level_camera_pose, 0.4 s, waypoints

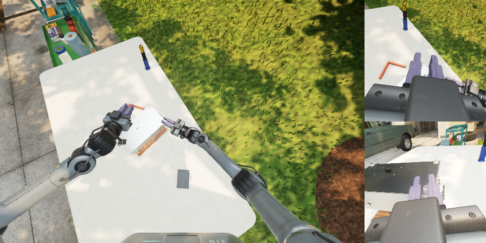R -109 787 313, -86 5 51, 51 -3 86, 14. L -247 571 291, 17 42 89, 98 0 -18, 18. Base. Head 0 69. Camera 1758, 0 93 36, 100 0 0
R473697328414505551551497586014 L438643323517542589598500482018 B500500500 E500500

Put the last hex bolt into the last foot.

R474694327414505551551497586017
